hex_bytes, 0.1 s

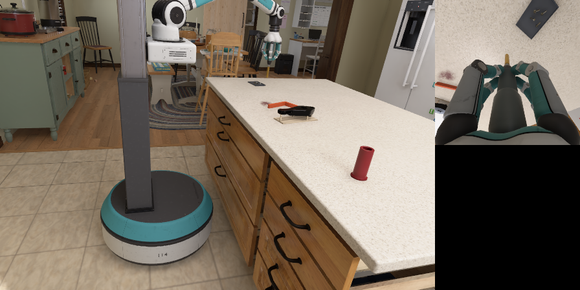R 339 229 1826, 0 100 0, 100 0 7, 22, tips 0 -23 146, 21 -6 146, 11 14 146, -10 13 146, -18 -6 146. Base. Camera 1184, 3 41 91, 100 -6 0

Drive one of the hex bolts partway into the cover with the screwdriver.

8027F87FB800800800DFA8008008008008008008008008008008008008008008007FF92B801
